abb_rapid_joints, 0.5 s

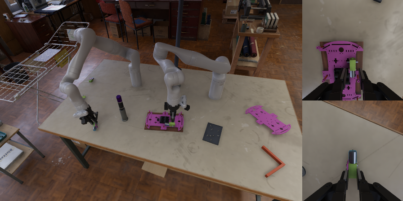R joints -21 49 -9 81 -1 55 40, 579 -437 814, -5 15 -99, 41 -90 -16, 18. L joints 77 74 98 105 -73 93 -71, 438 87 861, 0 -2 -100, 98 19 0, 29. Camera 1136 250 1712, -66 -28 -69, -32 94 -8
T_ROB_R: MoveAbsJ [-21.4,49.5,-9.3,81.3,-0.7,54.6,40.0], vmax, fine, tool0;
T_ROB_R: g_MoveTo 18.1;
T_ROB_L: MoveAbsJ [76.9,73.5,97.9,105.2,-73.0,93.4,-70.8], vmax, fine, tool0;
T_ROB_L: g_MoveTo 29.4;

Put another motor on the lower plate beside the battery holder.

T_ROB_R: MoveAbsJ [-21.4,46.7,-9.5,79.8,-0.9,58.9,39.6], vmax, fine, tool0;
T_ROB_R: g_MoveTo 8.6;
